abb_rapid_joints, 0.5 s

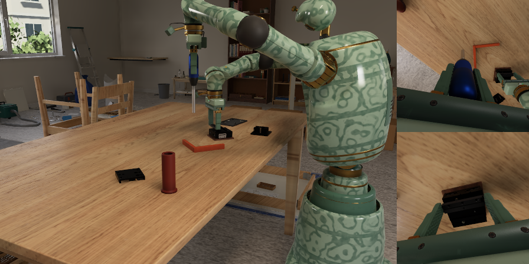R joints 107 -13 -108 56 -104 91 -6, 545 99 61, -1 0 -100, 71 -71 0, 77. L joints 148 59 -113 91 -117 133 12, 502 379 321, 0 1 -100, 50 -86 -1, 34. Torso joints 210. Base. Camera -92 1522 427, 44 -87 -25, -89 -45 0
T_ROB_R: MoveAbsJ [107.0,-12.6,-108.4,55.8,-103.5,90.7,-5.6], vmax, fine, tool0;
T_ROB_R: g_MoveTo 76.7;
T_ROB_L: MoveAbsJ [147.6,58.8,-112.9,91.2,-117.3,132.7,12.5], vmax, fine, tool0;
T_ROB_L: g_MoveTo 34.4;
Set_torso [210.4];
Set_base [0.0,0.0,0.0];

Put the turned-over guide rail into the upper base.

T_ROB_R: MoveAbsJ [106.2,-12.9,-108.7,55.2,-103.7,90.1,-5.5], vmax, fine, tool0;
T_ROB_R: g_MoveTo 66.6;
T_ROB_L: MoveAbsJ [147.7,58.8,-112.9,91.1,-117.2,132.8,12.4], vmax, fine, tool0;
T_ROB_L: g_MoveTo 0.1;
